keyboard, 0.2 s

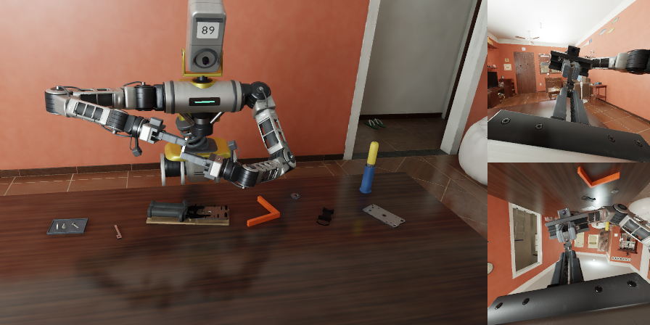R -166 512 1178, 96 25 -12, 5 25 97, 5. L -158 556 1172, -96 -25 11, 4 25 97, 9. Base. Camera 823, 2 44 90, 100 -5 0

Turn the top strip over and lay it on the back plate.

R> a1 z15 L> x9
